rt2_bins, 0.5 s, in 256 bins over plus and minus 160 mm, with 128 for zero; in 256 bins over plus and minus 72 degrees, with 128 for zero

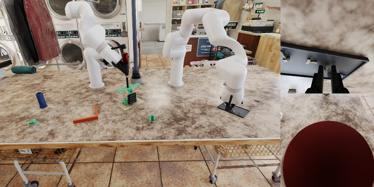R 373 -54 245, 10 70 -70, 99 -14 0, 29. L 466 569 33, -35 24 -91, -57 -82 0, 13. Camera 1271 55 525, -89 -2 -45, 0 100 -3

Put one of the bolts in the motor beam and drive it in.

0 128 128 128 128 128 128 255 130 130 129 128 128 128 235
